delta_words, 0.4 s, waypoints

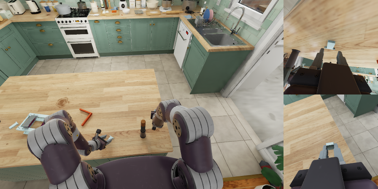R 125 850 534, 9 64 76, 99 0 -13, 22. L -258 917 337, 33 76 55, -86 0 52, 44. Base. Camera 959, 0 76 65, 100 0 0

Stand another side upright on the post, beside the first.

R right 0 tipaway 0 close 3 L right 0 close 3 B500500500
